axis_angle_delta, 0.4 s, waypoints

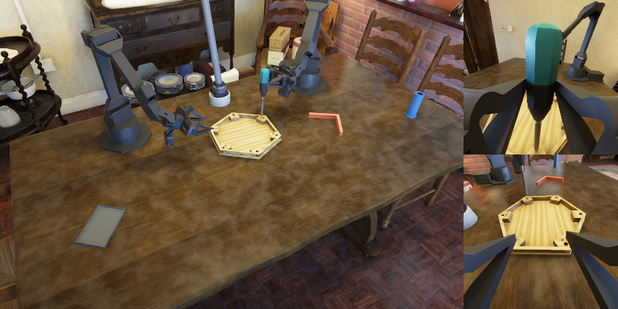R 284 -198 874, 7 88 -48, 100 -7 1, 66. L 251 84 958, 19 -98 -6, -98 -19 0, 34. Camera 1238 -594 1619, -66 35 -66, 47 88 0

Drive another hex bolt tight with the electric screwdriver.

right position: 0.0 0.0 0.0; rotation: -0.36 0.93 0.12 0.3; gripper: 6.6
left position: 0.0 0.0 -0.8; rotation: -0.43 -0.54 0.73 0.4; gripper: 2.4
